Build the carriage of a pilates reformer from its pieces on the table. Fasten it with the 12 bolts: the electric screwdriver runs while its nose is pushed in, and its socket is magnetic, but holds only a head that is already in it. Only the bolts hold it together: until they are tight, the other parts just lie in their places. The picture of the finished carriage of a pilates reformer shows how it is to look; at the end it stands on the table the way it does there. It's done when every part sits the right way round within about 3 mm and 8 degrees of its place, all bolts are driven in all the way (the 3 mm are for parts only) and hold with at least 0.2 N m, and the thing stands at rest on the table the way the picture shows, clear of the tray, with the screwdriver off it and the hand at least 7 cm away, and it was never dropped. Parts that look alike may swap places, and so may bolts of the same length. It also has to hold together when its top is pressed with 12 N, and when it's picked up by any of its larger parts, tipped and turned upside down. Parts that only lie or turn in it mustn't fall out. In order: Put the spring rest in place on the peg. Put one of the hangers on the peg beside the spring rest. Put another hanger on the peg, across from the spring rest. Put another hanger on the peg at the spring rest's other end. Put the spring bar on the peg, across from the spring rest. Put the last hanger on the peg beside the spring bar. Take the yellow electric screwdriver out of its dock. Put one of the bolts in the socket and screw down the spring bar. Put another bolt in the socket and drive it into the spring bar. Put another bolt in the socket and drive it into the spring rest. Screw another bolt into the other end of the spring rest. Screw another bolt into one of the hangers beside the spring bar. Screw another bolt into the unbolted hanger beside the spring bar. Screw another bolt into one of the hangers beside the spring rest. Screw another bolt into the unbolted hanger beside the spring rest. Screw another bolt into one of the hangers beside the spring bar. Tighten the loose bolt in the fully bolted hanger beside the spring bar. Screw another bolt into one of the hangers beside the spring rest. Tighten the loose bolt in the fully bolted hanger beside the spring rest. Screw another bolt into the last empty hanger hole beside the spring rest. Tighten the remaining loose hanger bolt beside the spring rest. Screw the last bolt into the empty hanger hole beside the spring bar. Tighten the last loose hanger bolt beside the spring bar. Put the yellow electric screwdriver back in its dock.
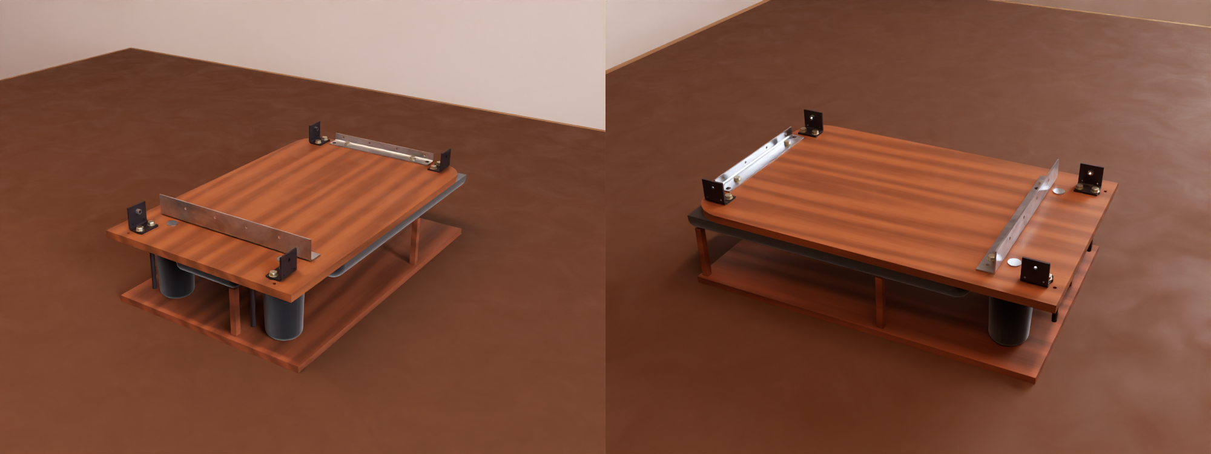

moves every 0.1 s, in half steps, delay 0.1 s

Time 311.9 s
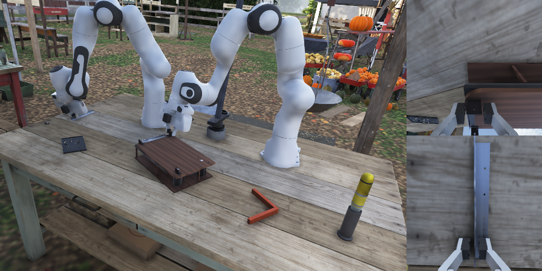C526 R332663617511597523591500458011e392519599 L473643544480597484565501424025e558512536

hold
hold
hold
hold
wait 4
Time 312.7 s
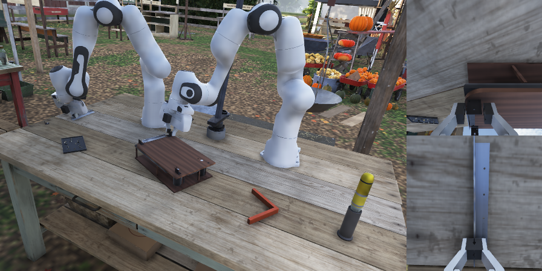C526 R332663617511597523591499458001e392519599 L473643544480597484565501424025e558512536

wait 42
R500496500 L500498500
R503482500 L501492502
R505464496 L504484502
R516446482500502500500 L505472503
R531438465500504500500 L506464501500498500503
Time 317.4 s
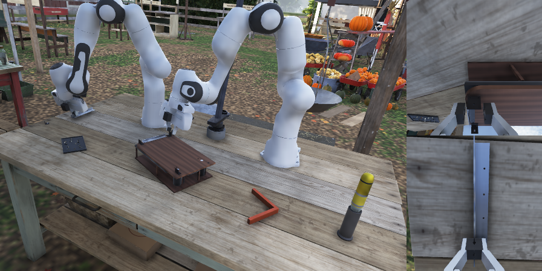C526 R333658616511597523591500458001e395517600 L473641544480597484565500424025e560511536

R546440445500504500500 L504456499503496500500
R560448431500506497500 L502454493503492500493
R568454422499506496500 L492450481503490500500
R571458419498504494500 L485450469504490502491
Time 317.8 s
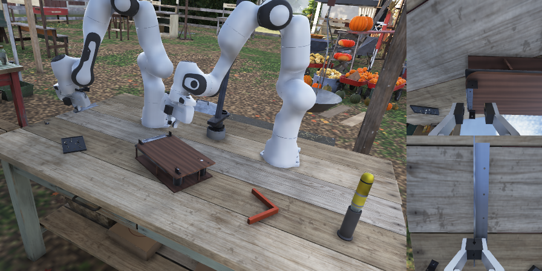C526 R343646604512597522589499455001e409508604 L474631543480597485568502426028e567507536

R571462417498504491500 L482452458504490502500
R571464417498504491500 L481454454507490502500
R570468415497504490500 L483458450507492502500
R569470413495504491500 L484460446507492502496
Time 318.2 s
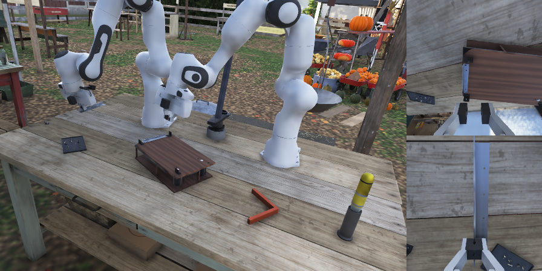C526 R358638587517596521587495452001e422502609 L470621534480597487573506432019e573505535

R570472415497504490500 L486462447507492502500
R571472417496504488500 L487460446508492504500
R573474415496504488500 L490462446510492502500
R575472414494504487500 L493464447513492503496
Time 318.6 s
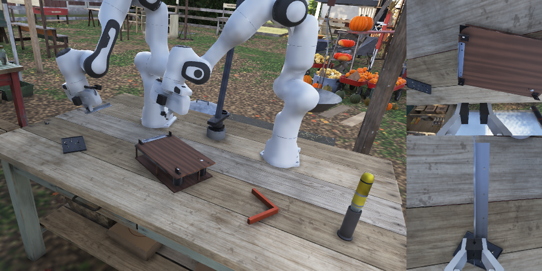C526 R373632569524596517585488449001e429501612 L467613523478597492576511436015e577504533

R575474414494504487500 L498464447513494503500
R575476414494504487500 L503464446513494503500
R575478414493504485500 L510466446513496503500
R576478413493504485500 L512468444514496504500
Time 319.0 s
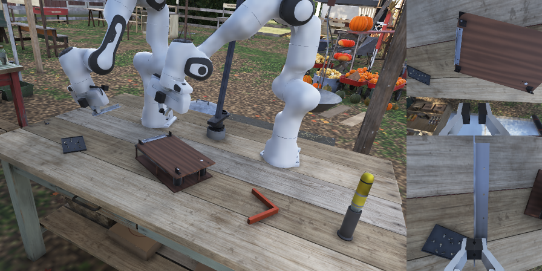C526 R389627552533594513582479447001e433500611 L468606512477597500578519441011e580502532

R576476413492504483500 L514470445517496505500
R576476413493504482500 L518470446518496503500
R575476414493504482500 L524472450518496503500
R576476416492504481500 L529476450520498502500
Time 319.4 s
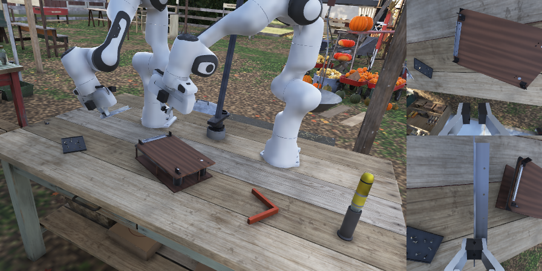C526 R407621532544589507577466446001e435500607 L472599499473595513579530447011e586501531

R574478417491504479500 L532478454521500504500
R575482418491504479500 L536482455524500504500
R578484419491504479500 L539488459528500506500
R578486419491504479500 L535494464531500506500
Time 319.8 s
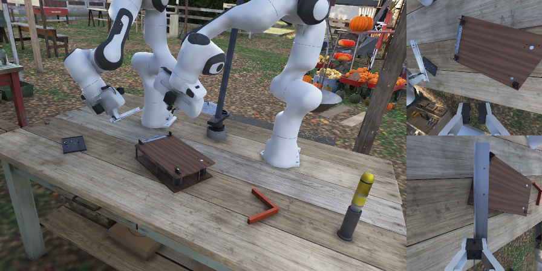C526 R421617517555583502571454446001e435501602 L479595491470592527578540452011e589501530

R578486419490504478500 L521510481529502507500
R578486419488504476500 L506524498525502505500
R578486419490504475500 L496532511515502503500
R577486420489506473500 L492530512506500501500
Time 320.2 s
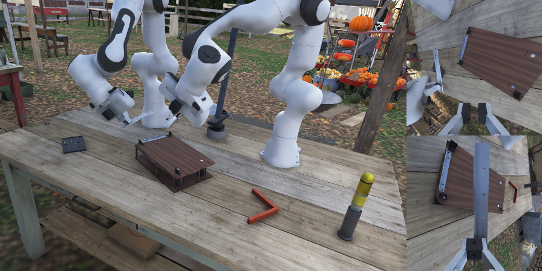C526 R440614498569572494560439448001e435504591 L482599488466583545575553460011e586501526

R576488423487506472500 L491524515
R577490427486506470500 L493518511
R576498438485504469500
R569504452486504470500
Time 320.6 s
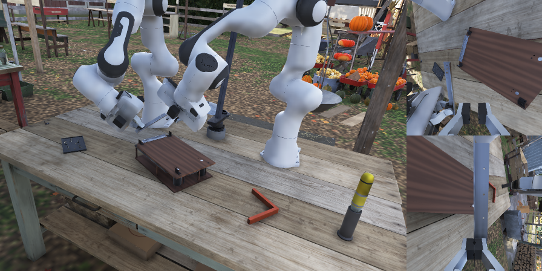C526 R454612485581558487546425452001e435507584 L481602490466582545575553460011e584502525

R554512472491504479500 L499500498
R537512485496504488500
R519508495
R506504498
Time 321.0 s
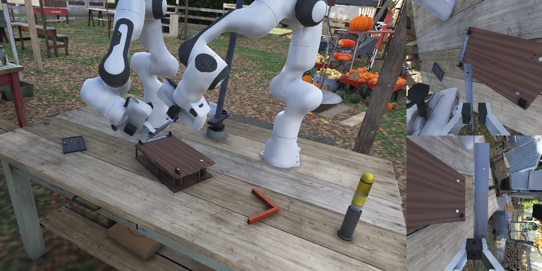C526 R464614480587546483535418455001e434511577 L480603490466583545575553460011e584502525

R502500499
hold
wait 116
L500502503
L497512505
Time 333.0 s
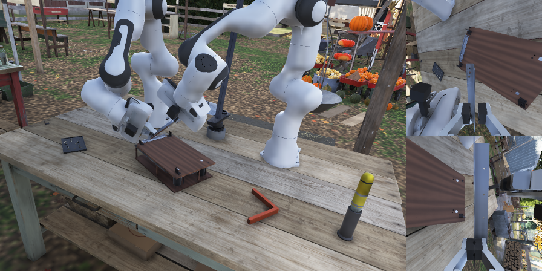C526 R464614480587546483535418455001e435511577 L480603490466583545575553460011e584502525

L493520511501500502500
L492524512
L492522512
L492520509
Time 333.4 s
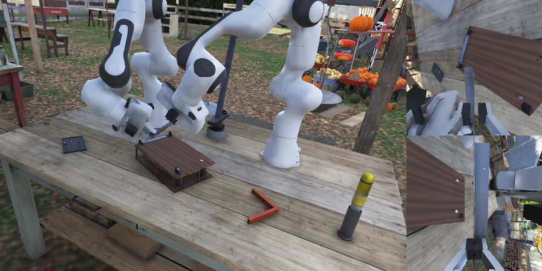C526 R464614480587546483535418455001e435511577 L479607492465582546575554461011e582503525

L493516508
L495512507
L497506505
L498504501
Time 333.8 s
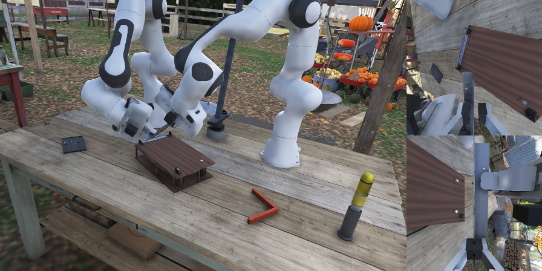C526 R464614480587546483535418455001e435511577 L478610494465582546575554461011e580503524

hold
L500500500500500500489
hold
hold
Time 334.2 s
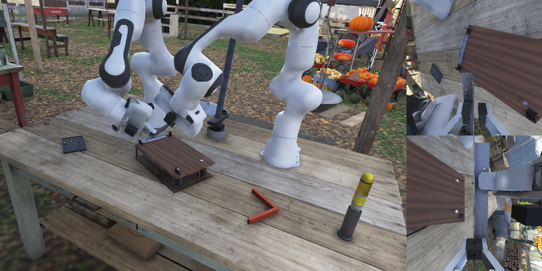C526 R464614480587546483535418455001e435511577 L477610494465582546575554461004e579504524

hold
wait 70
R500500500500500500514
R500500500500500500510
hold
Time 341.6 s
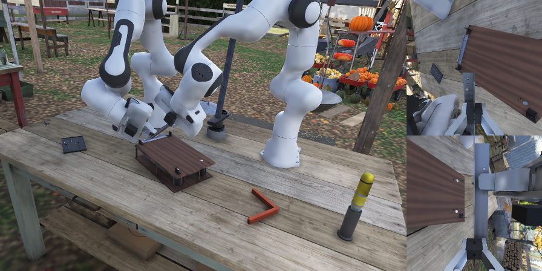C526 R464614480587546483535418455001e435511577 L477610494465582546575554461000e579504524

hold
R496498501
R485490504
R468482508501500502500
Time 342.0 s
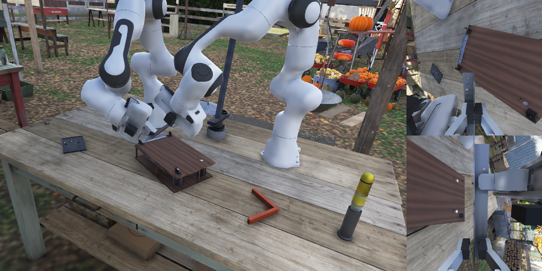C526 R464614480587546483535418455011e434511577 L477610494465582546575554461000e579504524

R446476516503498507500
R425476525507496515504
R412486538510496522500 L503504500496500498500
R407500550513496526506 L507508499493500495500
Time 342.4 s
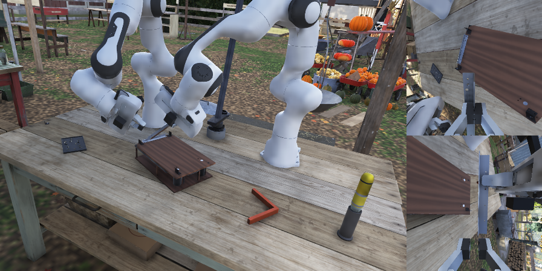C526 R451609484583553485541422453011e433508581 L478610494465582545575553461000e579504524

R406508558513496523500 L512512498489500493500
R404510562513498523503 L517514496486500489500
R405512564512498521500 L526518497480502485500
R405510564512498521500 L533520496476502483500
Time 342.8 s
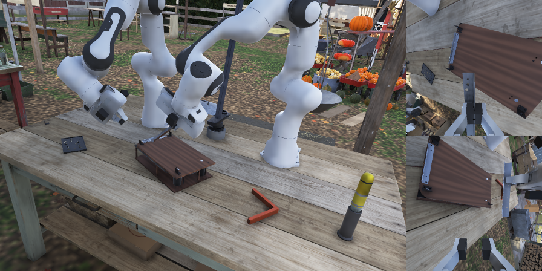C526 R429611497572569492556436447020e432505590 L481613493473589536579542455000e580503525

R405512564512498518500 L539526494475504482500
R404512562512498518504 L541528493472506481500
R405516564512498518500 L541528493473508483500
R408516567511498517500 L539526494475510485500
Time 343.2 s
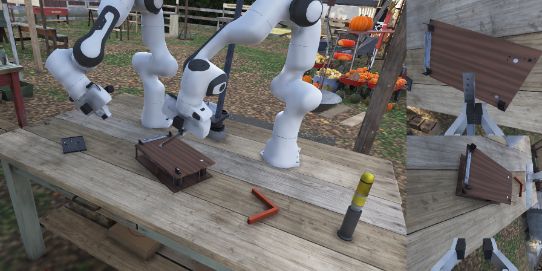C526 R411613509564577498563447443024e430504593 L489618492485597521581525447000e582502527

R408518567510500515500 L539528494479512486500
R406520565510502515504 L535528495482514487500
R409520566513502516500 L532528495484514490500
R410522567511500514500 L529528495488516492500
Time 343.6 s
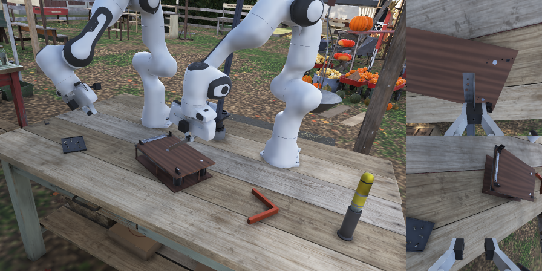C526 R392617523555584503568458439028e427504596 L496624491496600507577508437000e583502527

R408522567510502515500 L527530496492516493500
R407522570509502514500 L525530495495516497500
R409520569510502512500 L520530496496514498500
R409522569510504512505 L512528496497512500500
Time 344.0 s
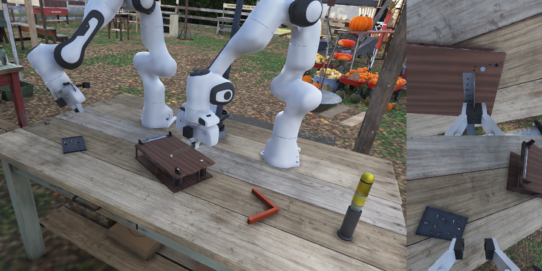C526 R372621537547588508570469436028e423505596 L502630490500600502569501428000e582503526

R410522567510504512500 L506530498499510498500
R409524571509504511500 L503530500
R409524571509504511497 L500526500500502500500
R409526571509506511500 L500522500
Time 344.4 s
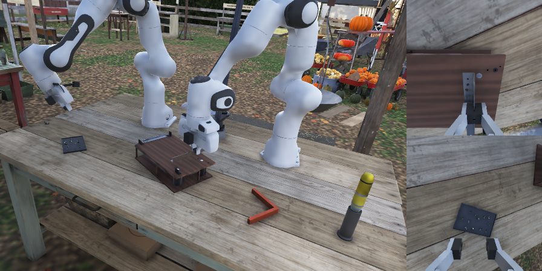C526 R351626554539591513570480432030e415508594 L503637490501600501565500424000e577504524

R410526567508506509500 L500520500
R410528567508506509500 L500520500
R410530567506508511500 L500516500
R410532570506508511500 L500512500e487504503
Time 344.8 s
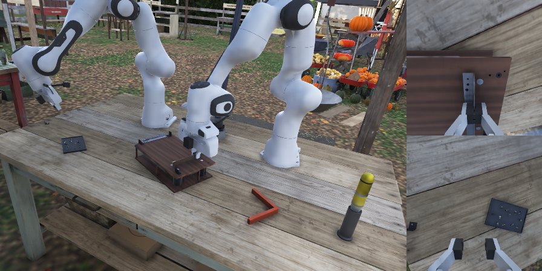C526 R334631566535592516568487428030e408512592 L503641490501600501565500424000e574506523

R411534572506508508500
R414538569506510508500
R416540565506512508500
R423542560506512508500
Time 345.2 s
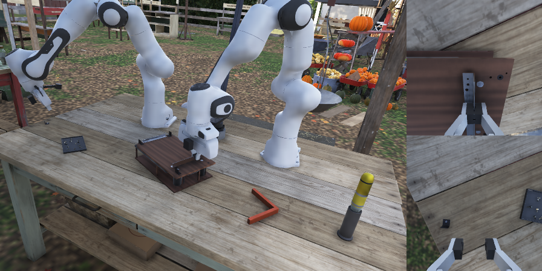C526 R313639582531594518563494422030e395522588 L503642490501600501565500424000e572506523

R430548554506512508500
R443552544505512506500
R466550525504510505500
R486540509
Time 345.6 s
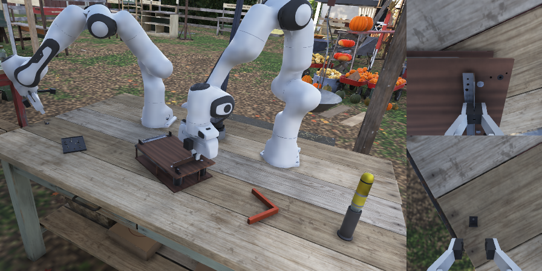C526 R302648591529594519556499417030e386530587 L503642490501600501565500424000e572506523

R499522498e496514488
hold
hold
R499500498500500500500
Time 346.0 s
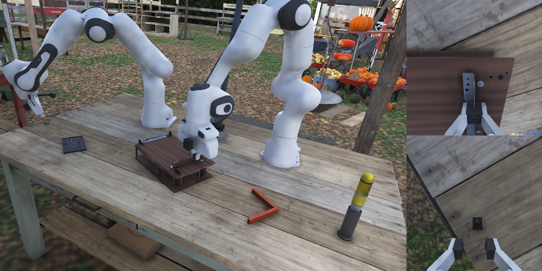C526 R301652592528594519555500417030e384534586 L503642490501600501565500424000e572506523

R500500497
hold
hold
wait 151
L499506498498500501500
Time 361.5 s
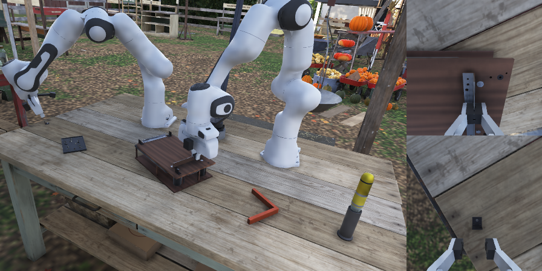C526 R301652591528594519555500417030e384534586 L503642490501600501565500424000e572506523

L497510497
L499510498
L500506500
hold
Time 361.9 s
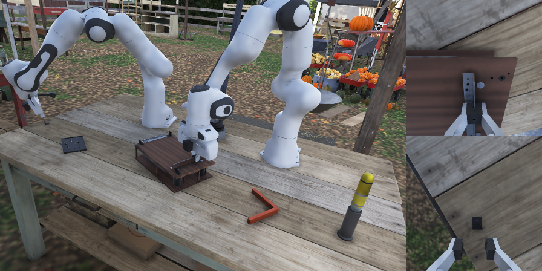C526 R301652591528594519555500417030e384534586 L503644489500600501565500424000e571507523

L500504500
hold
L500502500500500500514
L500500500500500500510
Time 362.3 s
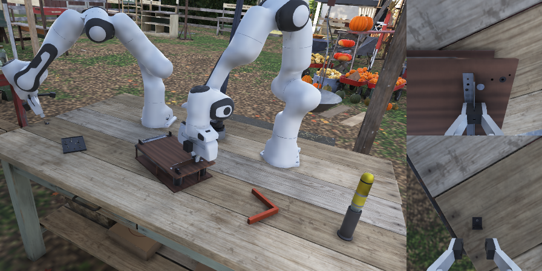C526 R301652591528594519555500417030e384534586 L503644489500600501565500424000e570507522

hold
hold
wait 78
R503510497
R506520495498500501500
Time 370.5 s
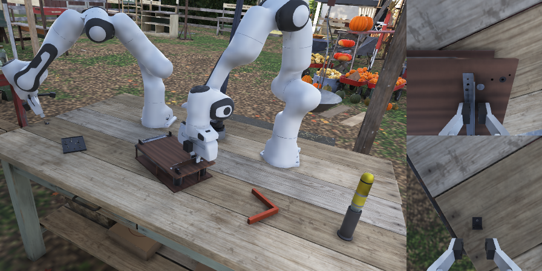C526 R301652591528594519555500417030e384534586 L503644489500600501565500424011e570507522

R506530495
R503532497
R502530499
R500524500
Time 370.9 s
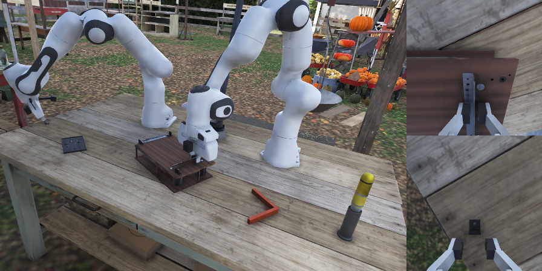C526 R302658590528594518555500417030e383536585 L503644489500600501565500424011e570507522

R498516501
R500514500
R499508498
R500506500
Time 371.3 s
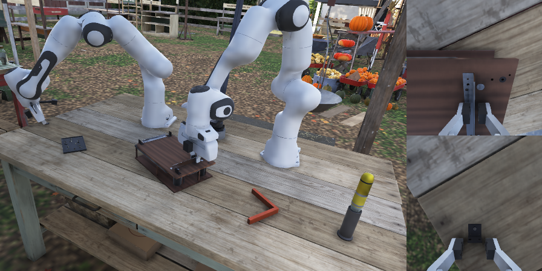C526 R302662590528594518555500417030e381539584 L503644489500600501565500424011e570507522

R501504502
hold
hold
R500500500501500502470
